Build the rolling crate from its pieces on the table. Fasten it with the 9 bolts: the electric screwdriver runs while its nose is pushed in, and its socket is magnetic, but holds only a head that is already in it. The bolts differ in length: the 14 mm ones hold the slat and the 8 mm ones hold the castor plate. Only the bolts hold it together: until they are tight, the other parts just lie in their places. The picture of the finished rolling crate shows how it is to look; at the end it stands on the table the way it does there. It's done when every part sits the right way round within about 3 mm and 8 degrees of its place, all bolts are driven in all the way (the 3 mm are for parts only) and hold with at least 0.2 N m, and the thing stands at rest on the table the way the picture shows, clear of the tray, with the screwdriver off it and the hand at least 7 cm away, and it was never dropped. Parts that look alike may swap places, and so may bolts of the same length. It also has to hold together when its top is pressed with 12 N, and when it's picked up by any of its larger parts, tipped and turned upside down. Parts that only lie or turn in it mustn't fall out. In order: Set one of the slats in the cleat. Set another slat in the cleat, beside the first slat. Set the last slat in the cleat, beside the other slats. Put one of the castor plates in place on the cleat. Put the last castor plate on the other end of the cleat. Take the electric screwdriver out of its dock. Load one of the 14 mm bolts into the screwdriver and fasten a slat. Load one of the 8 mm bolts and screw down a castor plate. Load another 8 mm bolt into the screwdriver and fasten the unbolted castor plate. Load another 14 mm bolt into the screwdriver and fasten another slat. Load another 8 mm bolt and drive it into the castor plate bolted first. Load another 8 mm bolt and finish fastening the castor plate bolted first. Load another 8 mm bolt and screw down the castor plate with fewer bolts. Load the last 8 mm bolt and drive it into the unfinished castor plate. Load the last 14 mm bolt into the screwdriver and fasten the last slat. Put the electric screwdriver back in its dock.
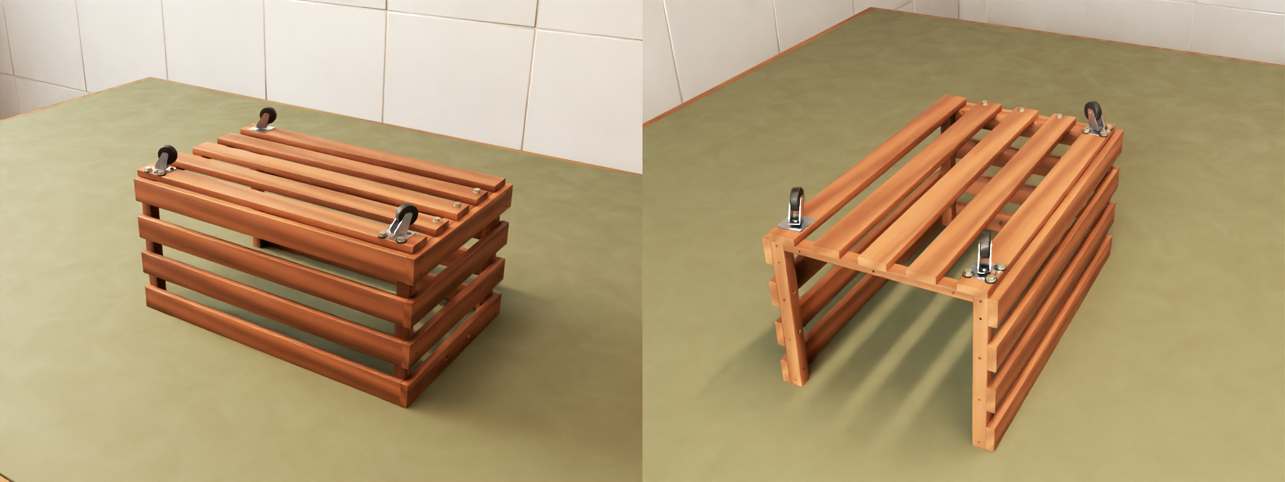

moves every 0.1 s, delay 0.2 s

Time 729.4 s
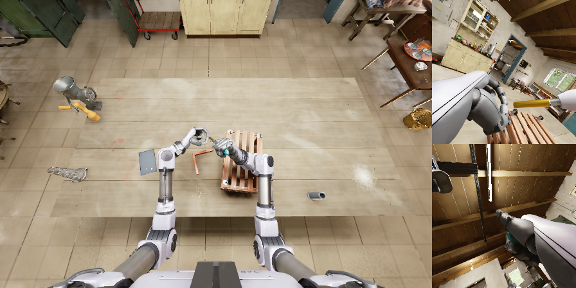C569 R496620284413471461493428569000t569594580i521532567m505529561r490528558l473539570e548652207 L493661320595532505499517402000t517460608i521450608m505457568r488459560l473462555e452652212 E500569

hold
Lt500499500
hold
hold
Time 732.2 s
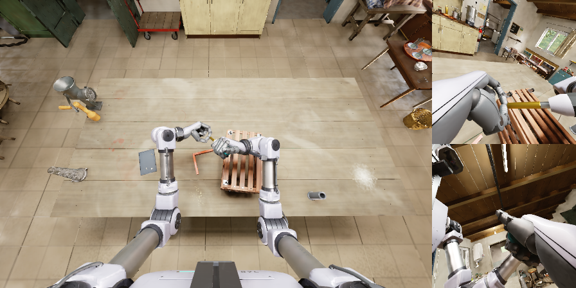C569 R499625279429504430450427546000t569594580i521532567m505529561r490528558l473539570e553651223 L494659317577554467465492407000t516460608i521450609m505457568r488459560l473462555e455648230 E500569

L501500500
hold
hold
L500500501
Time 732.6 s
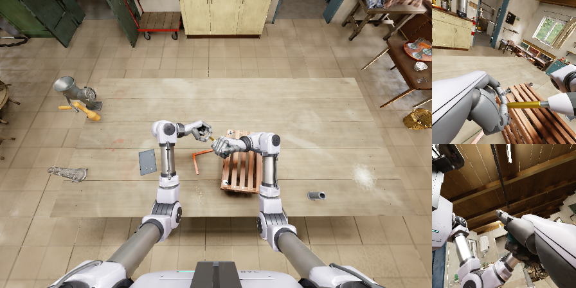C569 R500625279434510426444428541000t569594580i521532567m505529561r490528558l473539570e553650227 L494659317572557460460487409000t516460608i521450609m505457568r488459560l473462555e456646236 E500569

L500501501
L499502502
L498503503
L497505504
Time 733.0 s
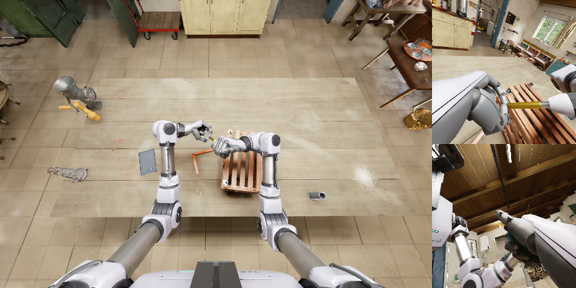C569 R500625279434510426444428541000t569594580i521532567m505529561r490528558l473539570e553650227 L494659318572557460460487409000t516460608i521450609m505457568r488459560l473462555e456646236 E500569

L497506504
L498505503
hold
hold
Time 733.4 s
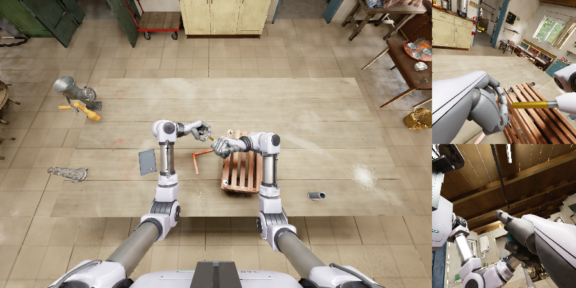C569 R500625279434509425444428541000t569594580i521532567m505529561r490528558l473539570e552650227 L493661319572557460460487409000t516460608i521450609m505457568r488459560l473462555e454646237 E500569

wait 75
Li500501500
Lt500501500i500497500m500500503r500500503l500500502
Lt500504501i501494501m500500506r500501505l500501504
Lt500505501i501493501m500500506r500501505l500501504
hold
Lr500500502
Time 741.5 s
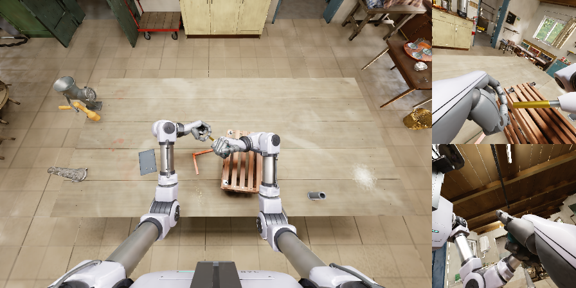C569 R500625279434509425444428541000t569594580i521532567m505529561r490528558l473539570e552650227 L492661319572557460460487409000t516461608i521447609m505457570r489459563l473462557e454646237 E500569

Lr500500501
hold
R500499500 L497501500499498500500
R501498499 L493502498498495501500
R501497498 L485505495497489503500
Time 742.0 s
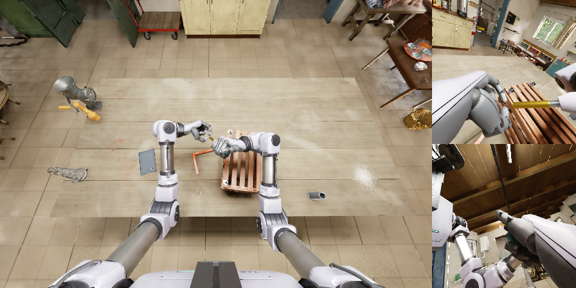C569 R500625279434509425444428541000t569594580i521532567m505529561r490528558l473539570e552650227 L492661319572557460460487409001t516465609i522442610m505457574r489460566l473462559e454646237 E500569

R502496497 L477507492495483505500
R502496497 L471509489494479506500
R501497498 L467510488493475507500
R500498499501500500500 L465512486492474508500
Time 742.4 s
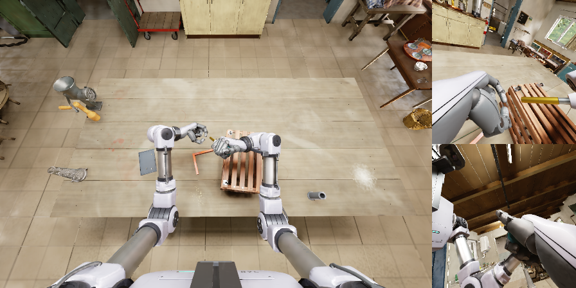C569 R501624278434509425444428541000t569594580i521532567m505529561r490528558l473539570e553650226 L486663318575559469475482405001t516465609i522442610m505457574r489460566l473462559e452648230 E500569

R500499499 L464513486492473508500
L463514486492473508500
L463515486492472508500
L464515486492473508500
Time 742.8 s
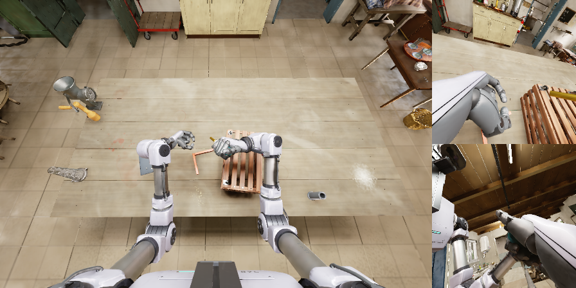C569 R501624278434510426444428540000t569594580i521532567m505529561r490528558l473539570e553650226 L472668313576565491514470406001t516465609i522442610m505457574r489460566l473462559e451652216 E500569

L466514487492473509500
L466515487491472509500
L467516488492472508500
L466517488492473508500
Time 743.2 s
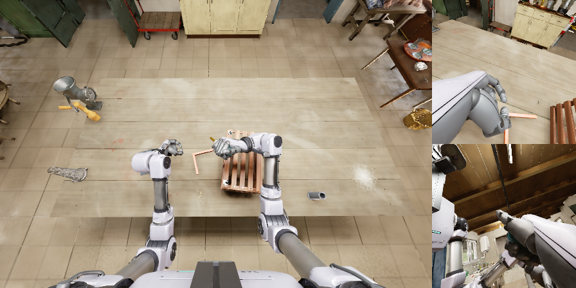C569 R501624278434510425444428541000t569594580i521532567m505529561r490528558l473539570e553650226 L455675308567573512553464423001t516465609i522442610m505457574r489460566l473462559e453652205 E500569

L466517489491473509500
L466518490491473509500
L466519490492472509500
L465521489492472509500
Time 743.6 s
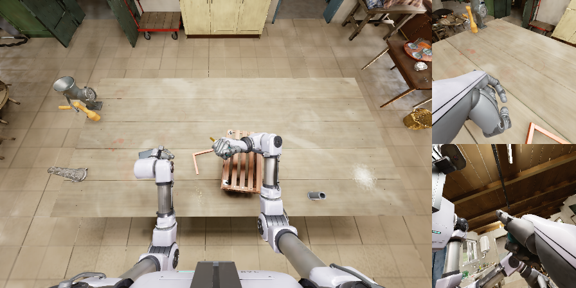C569 R501624278434510425444428541000t569594580i521532567m505529561r490528558l473539570e553650226 L440682303550583527582465456001t516465609i522442610m505457574r489460566l473462559e455652201 E500569

L465522489491472509500
L464523489491472509500
L466522491492473508500
L466523491491472508500
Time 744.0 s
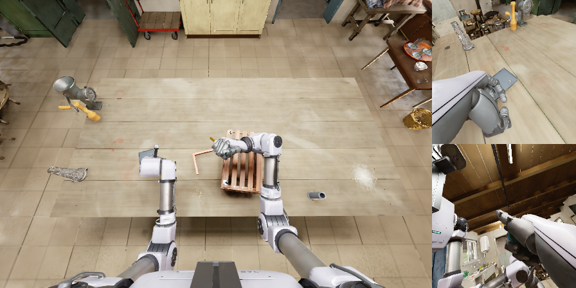C569 R501624278434510426444428541000t569594580i521532567m505529561r490528558l473539570e553650226 L424690299526591532596473497001t516465609i522442610m505457574r489460566l473462559e453652203 E500569

L466524490491472509500
L468524490492473509500
L471524490492475507500
L478521491493480506500
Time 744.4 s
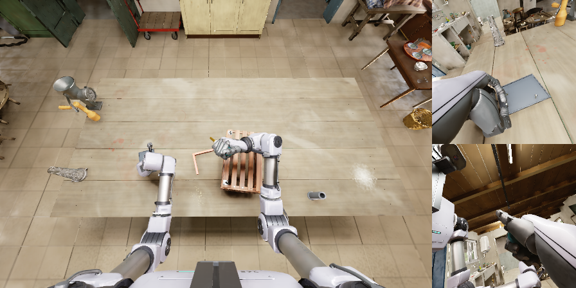C569 R501624278434510426444428541000t569594580i521532567m505529561r490528558l473539570e553650226 L409700294503596527591486538001t516465609i522442610m505457574r489460566l473462559e446652210 E500569

L486516491495486504500
L495512492497491502500
L500507495499496501500
L502503498
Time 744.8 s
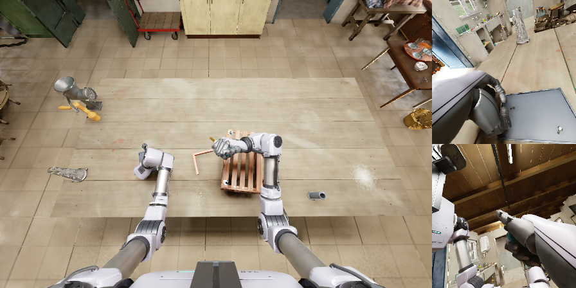C569 R501624278434510426444428541000t569594580i521532567m505529561r490528558l473539570e553650226 L398709289488598517576499565001t516465609i522442610m505457574r489460566l473462559e441651219 E500569

hold
hold
hold
hold
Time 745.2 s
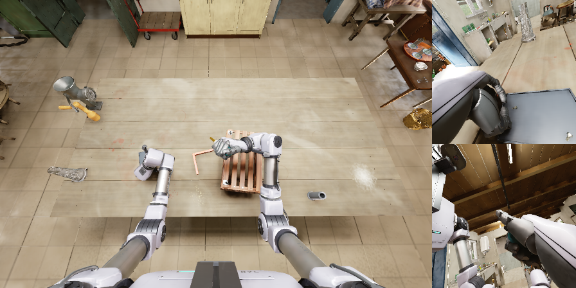C569 R501624278434510425444428541000t569594580i521532567m505529561r490528558l473539570e553650226 L398711288486598515574500567001t516465609i522442610m505457574r489460566l473462559e441651219 E500569

hold
L500500500
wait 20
L500501501500501500500
L499502502500502500500
L498503502500502500500
L497503503500502500500
L497504503500503500500
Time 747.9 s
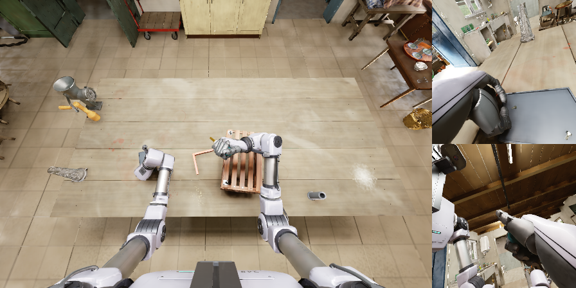C569 R501624278434510425444428541000t569594580i521532567m505529561r490528558l473539570e553650226 L398712288486598516575500566001t516465609i522442610m505457574r489460566l473462559e441651219 E500569

L498504503500503500500
L498504503500502500500
L498505503500502500500
L498506502
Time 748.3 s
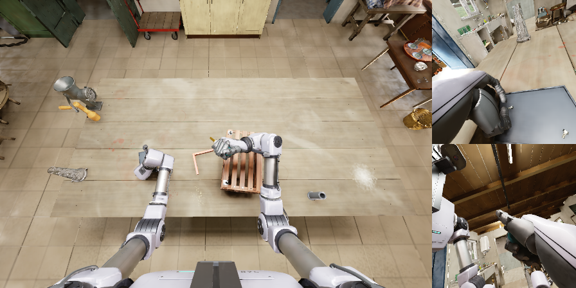C569 R501624278434510425444428541000t569594580i521532567m505529561r490528558l473539570e553650226 L397713289487598516577500563001t516465609i522442610m505457574r489460566l473462559e441651220 E500569

L499506500500501500500
L500505500
L500504500
hold
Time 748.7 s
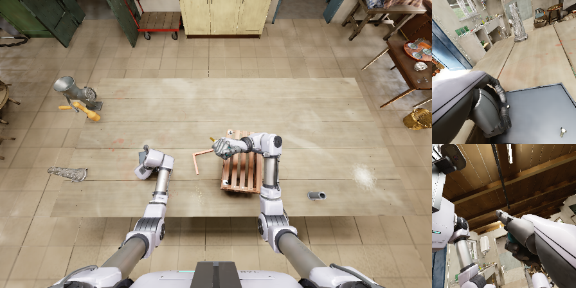C569 R501624278434510425444428541000t569594580i521532567m505529561r490528558l473539570e553650226 L396716290487598516579500562001t516465609i522442610m505457574r489460566l473462559e440651221 E500569

hold
hold
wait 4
L499501501
L499502501
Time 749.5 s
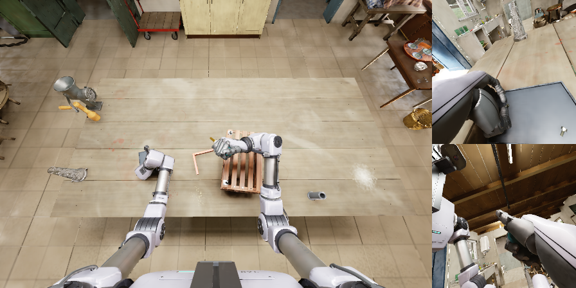C569 R501624278434510425444428541000t569594580i521532567m505529561r490528558l473539570e553650226 L396717290487598516579500562001t516465609i522442610m505457574r489460566l473462559e440651221 E500569

L499502501
L500502500
hold
Lt500499500i500502500
L500501500t500496500i500505500
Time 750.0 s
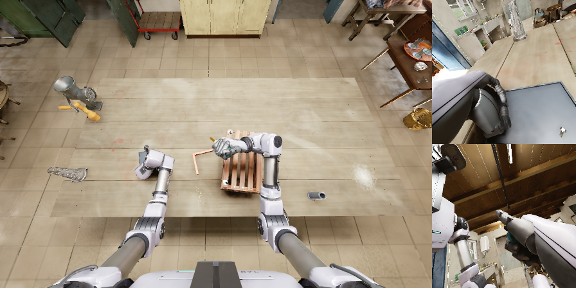C569 R501624278434510425444428541000t569594580i521532567m505529561r490528558l473539570e553650226 L396717291487598516579500562000t516465608i522442610m505457574r489460566l473462559e440651221 E500569

hold
Lt500496501i500505500
Lt500497501i500504500
Lt500497501
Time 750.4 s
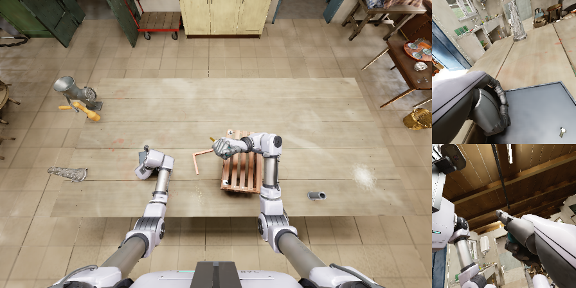C569 R501624278434510425444428541000t569594580i521532567m505529561r490528558l473539570e553650226 L396717291487598516579500562000t516461608i521447610m505457574r489460566l473462559e440651221 E500569

Lt500501500i500501499
Lt500499499i500502498m500500498r500500498l500500499
L500501499m500500497r500500497l500500498
Li500503499m500500497
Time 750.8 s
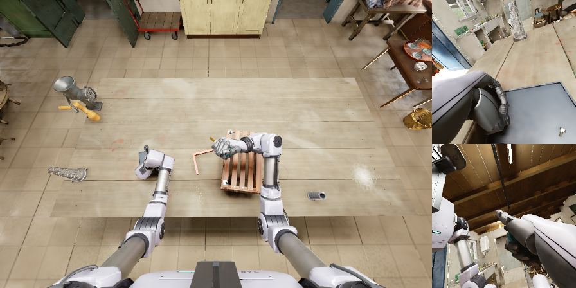C569 R501624278434510425444428541000t569594580i521532567m505529561r490528558l473539570e553650226 L396717291487598516579500562000t516460608i521448610m505457574r489460566l473462559e440651221 E500569

Lm500500497r500499498l500500498
Lr500499498l500499498
hold
Lm500500499
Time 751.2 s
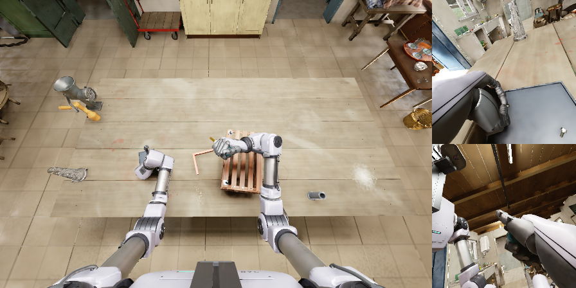C569 R501624278434510425444428541000t569594580i521532567m505529561r490528558l473539570e553650226 L396717290487598516579500562000t516461608i521449610m505457570r489459563l473462557e440651221 E500569

Lr500500499
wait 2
L501500500t500498499
L501499500m500500499l500500499
L500497500
L500494501t501497499r500500499
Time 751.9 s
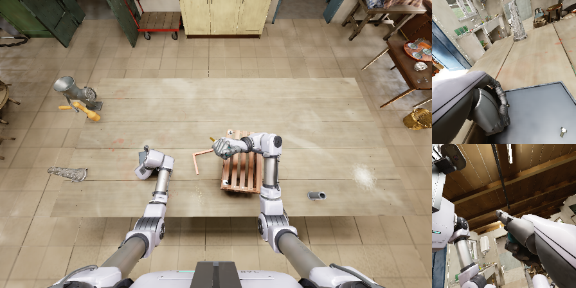C569 R501624278434510425444428541000t569594580i521532567m505529561r490528558l473539570e553650226 L396717290487598516579500562000t515461608i521449610m505457569r489459561l473462556e440651221 E500569

L500493501
L500491500
L500490500
L499487500
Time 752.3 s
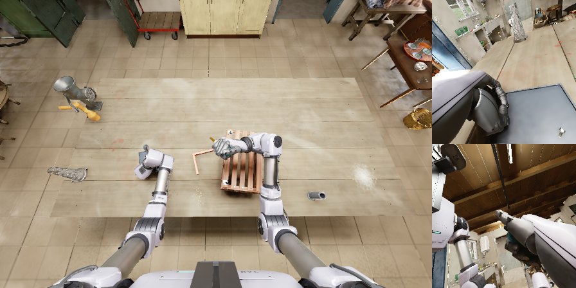C569 R501624278434510425444428541000t569594580i521532567m505529561r490528558l473539570e553650226 L396715291487598516579500561000t515460608i521449610m505457568r488459560l473462555e440651221 E500569

L500489500
L500493500i500503498
hold
hold
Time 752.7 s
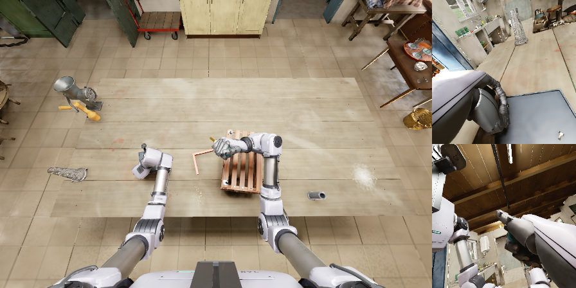C569 R501624278434510425444428541000t569594580i521532567m505529561r490528558l473539570e553650226 L396710290487598516579500561000t515460608i521449610m505457568r488459560l473462555e440651220 E500569

hold
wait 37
Lt502497498
hold
hold
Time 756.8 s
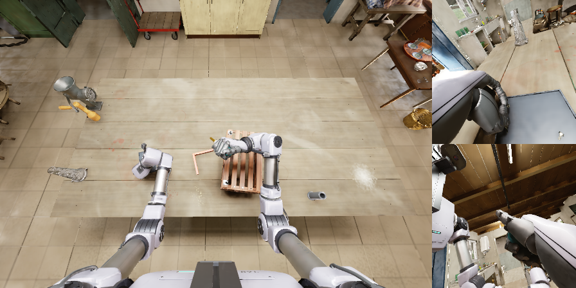C569 R501624278434510425444428541000t569594580i521532567m505529561r490528558l473539570e553650226 L396710290487598516579500562000t515460608i521449610m505457568r488459560l473462555e440651220 E500569

L501500500500501500500
R499499502499500500500 L504498502501504498500
R499499505497499500500 L510494504502507496500
R499498509494498499500 L517489505503513493500
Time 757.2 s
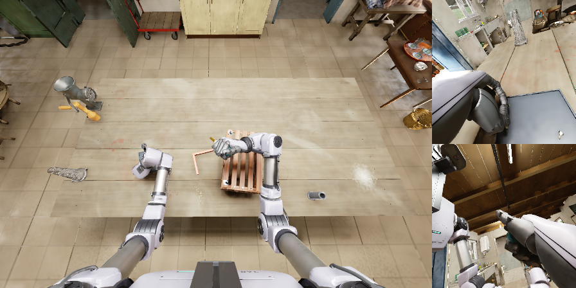C569 R501624278434509425444428541000t569594580i521532567m505529561r490528558l473539570e553650226 L397710290488598516580500560000t516461608i521449610m505457568r488459560l473462555e440651219 E500569

R499497512492497499500 L525486506503519490500
R498496514489497499500 L531483507504523488500
R498497515488497500500 L534481509505525487500
R499499515488496500500 L534480510505527486500
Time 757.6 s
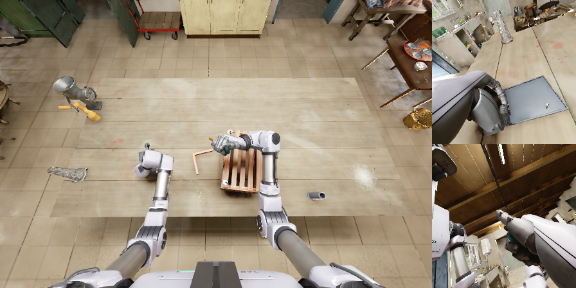C569 R500623282437501423442433547000t569594580i521532567m505529561r490528558l473539570e553649228 L406705293504598521590487541000t516461608i521449610m505457568r488459560l473462555e442652214 E500569

R499500515488496500500 L534480511505527485500
R499501512491497499500 L533482510505526485500
R499501509494498499500 L534483510505526486500
R500500505497499500500 L534484511505527486500
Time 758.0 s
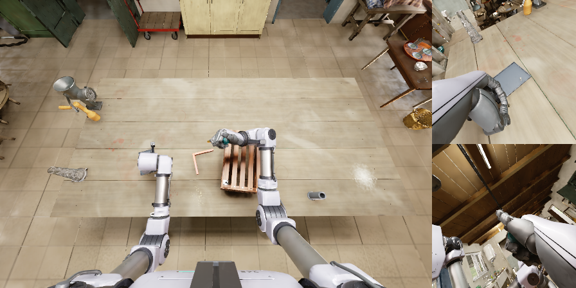C569 R500622288441486420439443555000t569594580i521532567m505529561r490528558l473539570e552648233 L422696297532592521594467503000t516461608i521449610m505457568r488459560l473462555e446653208 E500569

R500499503499500500500 L534484513505527485500
L533485513505527485500i500502499
L535486513505527485500
L536488513505527485500
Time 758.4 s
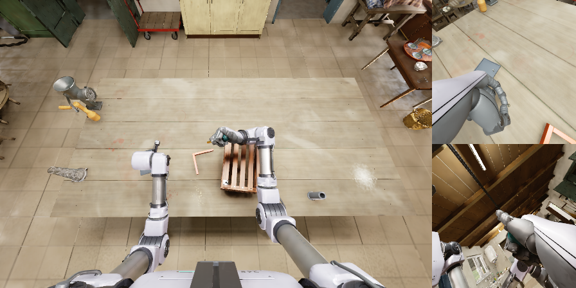C569 R500622290442482420438446557000t569594580i521532567m505529561r490528558l473539570e552647235 L437689302556582510579450465000t516461608i521450609m505457568r488459560l473462555e446653208 E500569

L535490512504526485500
L535489512504526485500
L535489514504527485500
L535490514504526486500t500497498
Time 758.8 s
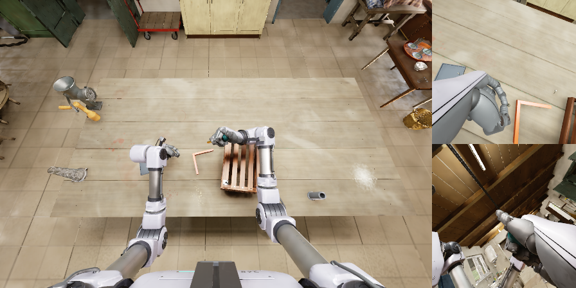C569 R500622290442482420438446557000t569594580i521532567m505529561r490528558l473539570e552647235 L453683306572568489547440435000t516461608i521449609m505457568r488459560l473462555e443652214 E500569

L536491514505527486500
L537493514505526486500
L538494515504526485500
L537493514504525486500
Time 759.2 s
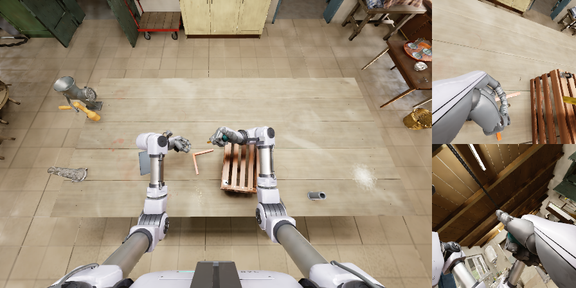C569 R500622290442482420438446557000t569594580i521532567m505529561r490528558l473539570e552647235 L469679310575554463504440420000t516461608i521450609m505457568r488459560l473462555e444650226 E500569

L534491511504523487500
L528490507503518490500
L522488503502512494500
L515488500501506497500
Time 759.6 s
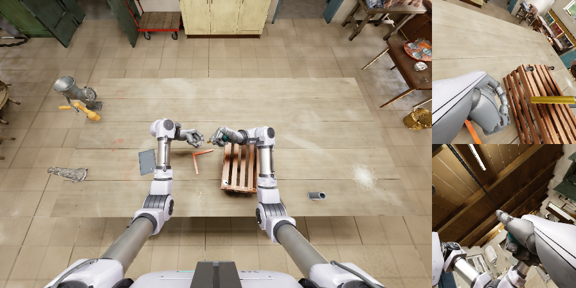C569 R500622290442482420438446557000t569594580i521532567m505529561r490528558l473539570e552647235 L484675315568543440465447423000t516461608i521450609m505457568r488459560l473462555e448644242 E500569

L508490498
L504492498
L502495499
L501497500
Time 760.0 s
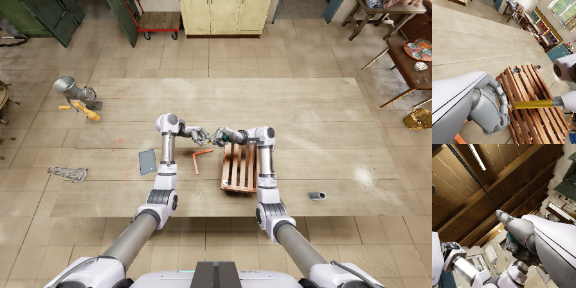C569 R500622290442482420438446557000t569594580i521532567m505529561r490528558l473539570e552647235 L489670314564541435457450425000t516461608i521450609m505457568r488459560l473462555e452641246 E500569

hold
hold
hold
hold
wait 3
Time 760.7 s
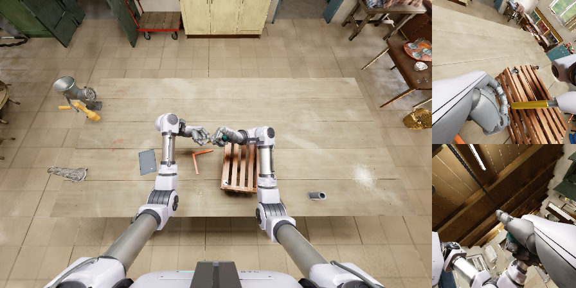C569 R500622290442483420438446557000t569594580i521532567m505529561r490528558l473539570e552647235 L490669314565541436457450425000t516461608i521450609m505457568r488459560l473462555e453642246 E500569

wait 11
L500499499
L501498499
L501497499
L501497500
L501498500
L501498500
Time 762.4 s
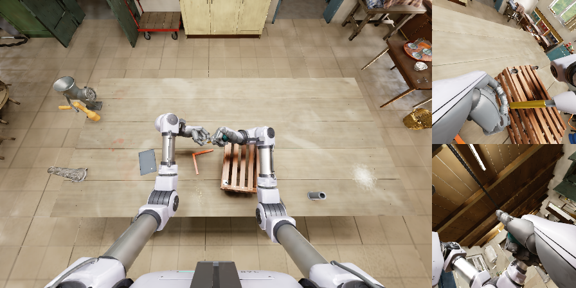C569 R500622290442483420438446557000t569594580i521532567m505529561r490528558l473539570e552647235 L490668314565541436457450425000t516461608i521450609m505457568r488459560l473462555e453642245 E500569

L500498500
hold
L500499500
R500499500500501501500 L501498500501499499500
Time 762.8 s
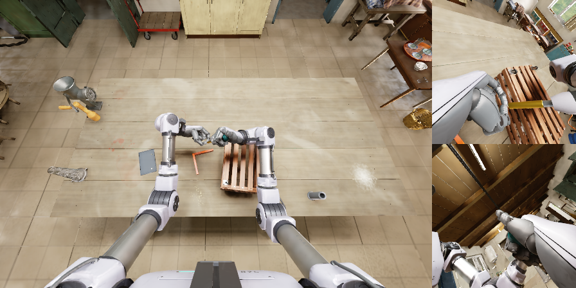C569 R500622290442483420438446557000t569594580i521532567m505529561r490528558l473539570e552647235 L490668314565541436457450425000t516461608i521450609m505457568r488459560l473462555e453642245 E500569

R499498501498505502500 L501498500502495498500
R498498502497508503500 L500499499503492498500
R498498502496509503500 L500500499504491497500
R498498503496510503500 L500499499505490497500
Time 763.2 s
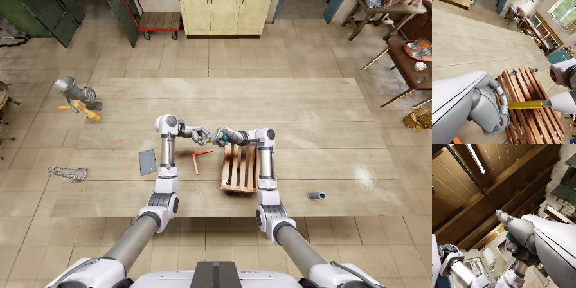C569 R500621290438480424442446561000t569594580i521532567m505529561r490528558l473539570e552648233 L491667314568541439460452422000t515461608i521450609m505457568r488459560l473462555e453643244 E500569

R498498502496510503500 L500499499504490497500
R497498502496510503500 L500500498504490497500
R497498503496510503500 L499500499504490497500
R497498503496510503500 L499500499504490497500
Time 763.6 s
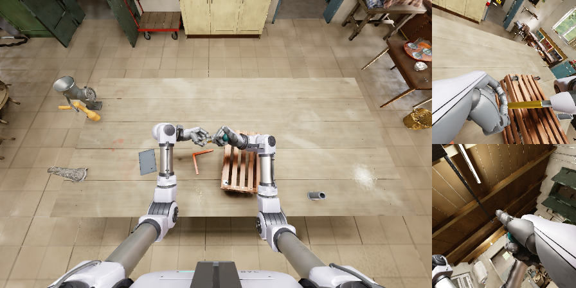C569 R498620292429473435454448572000t569594580i521532567m505529561r490528558l473539570e552650227 L491667314577542452469459414000t515461608i521449609m505457568r488459560l473462555e452646236 E500569

R498498503496510503500 L500500499504490497500
R498498503496510503500 L501500499505490497500
R498499503496510503500 L501500499505490497500
R498499503496509503500 L500500498504491497500
